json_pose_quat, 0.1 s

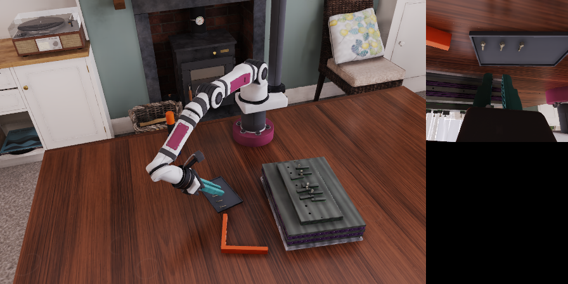R 340 -240 822, -16 71 -68, -98 -18 5, 12. Camera 1127 -416 1604, -79 17 -59, 25 97 -5
{"arm": {"position": [0.340, -0.240, 0.822], "rotation": [0.236, -0.697, 0.597, 0.319], "gripper": 0.012}}

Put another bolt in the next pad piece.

{"arm": {"position": [0.335, -0.247, 0.806], "rotation": [0.259, -0.701, 0.586, 0.312]}}
